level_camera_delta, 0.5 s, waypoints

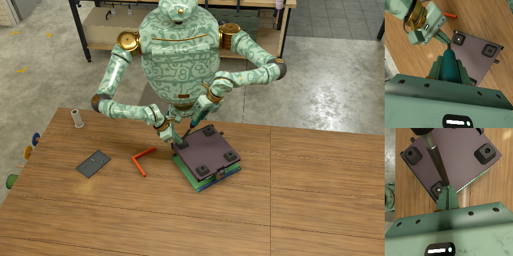R -95 1212 1050, 51 86 4, 8 0 -100, 3. L -4 1071 1056, -47 88 -4, 70 41 59, 31. Base. Camera 1385, -2 73 68, 100 3 0

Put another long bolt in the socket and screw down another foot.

R501494500500500500497 L500499500500500500490
